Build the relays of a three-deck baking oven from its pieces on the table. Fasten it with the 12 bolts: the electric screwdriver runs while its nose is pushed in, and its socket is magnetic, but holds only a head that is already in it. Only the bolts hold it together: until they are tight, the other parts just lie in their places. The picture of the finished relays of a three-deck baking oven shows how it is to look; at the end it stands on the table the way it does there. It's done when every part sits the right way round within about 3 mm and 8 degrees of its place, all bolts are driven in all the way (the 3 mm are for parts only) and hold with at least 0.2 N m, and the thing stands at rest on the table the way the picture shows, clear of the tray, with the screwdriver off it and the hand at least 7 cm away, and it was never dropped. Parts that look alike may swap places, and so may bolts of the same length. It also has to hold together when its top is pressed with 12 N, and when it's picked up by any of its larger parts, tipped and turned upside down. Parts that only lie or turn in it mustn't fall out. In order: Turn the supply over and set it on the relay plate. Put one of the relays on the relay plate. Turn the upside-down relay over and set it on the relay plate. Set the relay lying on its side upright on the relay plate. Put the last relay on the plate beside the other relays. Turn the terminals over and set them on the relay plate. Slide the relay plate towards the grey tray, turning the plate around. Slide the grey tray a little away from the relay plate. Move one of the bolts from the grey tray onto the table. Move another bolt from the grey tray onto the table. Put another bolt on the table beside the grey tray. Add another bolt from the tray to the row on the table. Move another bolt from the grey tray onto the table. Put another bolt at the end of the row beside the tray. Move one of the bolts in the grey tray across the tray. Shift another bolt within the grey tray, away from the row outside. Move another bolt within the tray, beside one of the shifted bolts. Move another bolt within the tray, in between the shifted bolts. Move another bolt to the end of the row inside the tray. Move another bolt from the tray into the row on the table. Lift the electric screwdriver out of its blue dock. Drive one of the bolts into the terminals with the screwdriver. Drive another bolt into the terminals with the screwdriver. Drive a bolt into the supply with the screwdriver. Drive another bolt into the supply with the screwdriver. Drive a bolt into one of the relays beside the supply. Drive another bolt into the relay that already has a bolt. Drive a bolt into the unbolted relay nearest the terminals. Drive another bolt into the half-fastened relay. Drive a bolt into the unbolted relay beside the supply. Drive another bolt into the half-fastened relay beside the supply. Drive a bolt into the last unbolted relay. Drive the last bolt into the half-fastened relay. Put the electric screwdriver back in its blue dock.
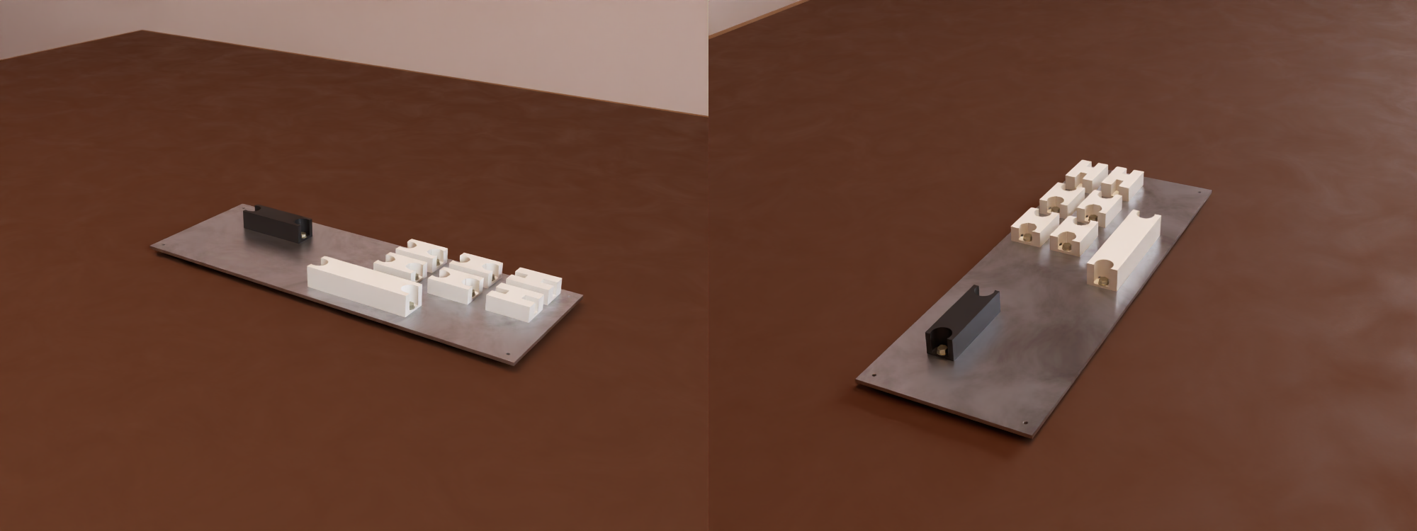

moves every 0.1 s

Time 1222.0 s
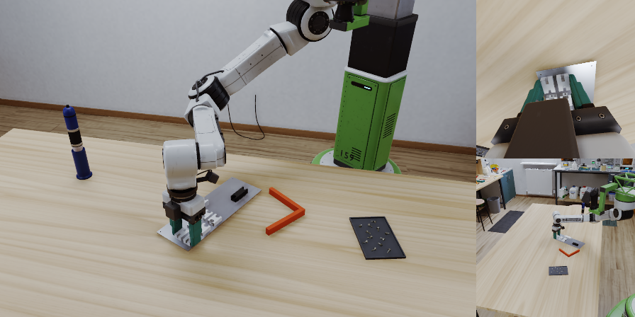C532 R469678441499600500419500558052e479620527

R527500484500485499500
R527500484501486500500
R527500484501486500500
R525500484501486499500
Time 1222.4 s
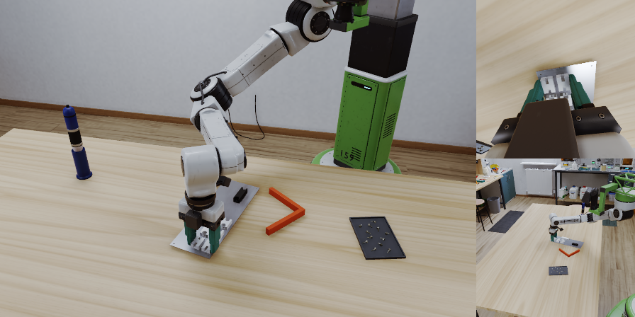C532 R480678434499600500408500539052e481619521

R525500483500486499500
R526500483500486500500e507493482
R526500483500485500500
R525500484501485500500
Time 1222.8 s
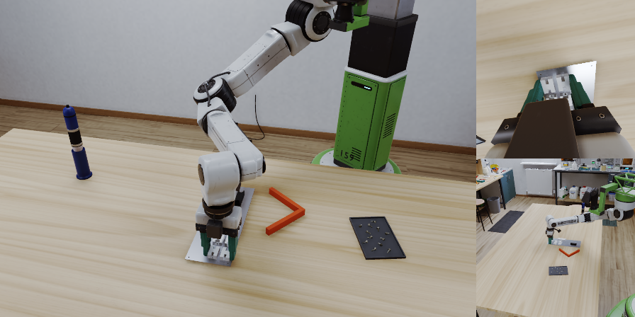C532 R490678427500600500402500518052e484617514

R526500484501486500500
R527500484500486500500
R526500484500486500500
R526501484500486500500
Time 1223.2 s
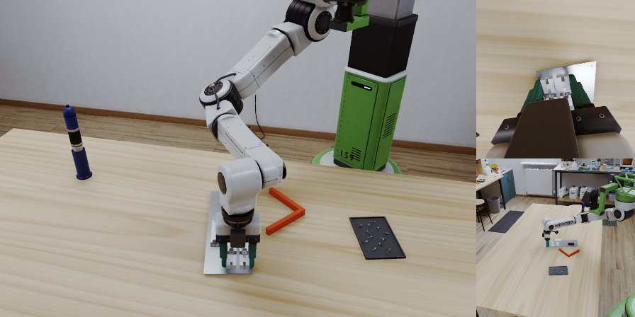C532 R501678420500600500400500496052e489615506

R526501484501486500500
R526502485501486500500e514492481
R526501484500486500500
R526501483499486500500
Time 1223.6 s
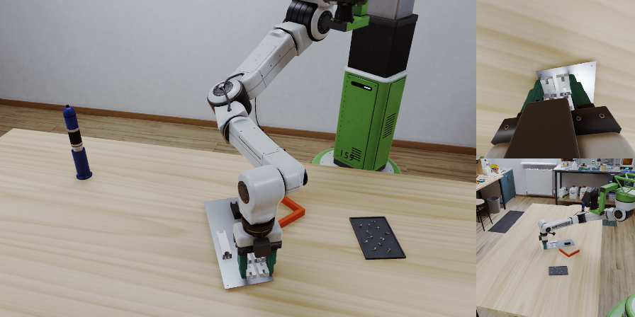C532 R511678413499600500403500475052e494612498

R526501483500486500500
R527501484500486500500
R528500485500487500500
R528500486500488500500
